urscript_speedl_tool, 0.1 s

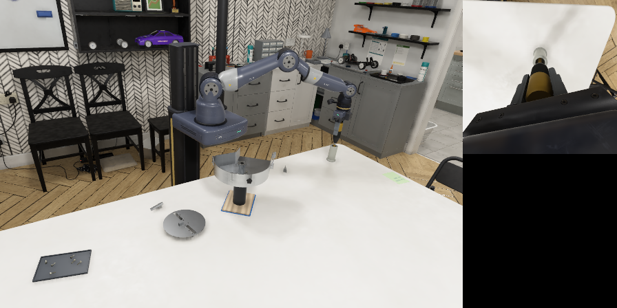R 579 609 1467, 0 100 0, 65 0 76, 36. Base. Camera 776, 2 46 89, 100 -5 0

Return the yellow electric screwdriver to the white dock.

speedl(in_tool([-0.002, 0.003, 0.049, 0.00, 0.00, 0.00]), a=5)
rq_move(255)
set_base([0.000, 0.000, 0.00])
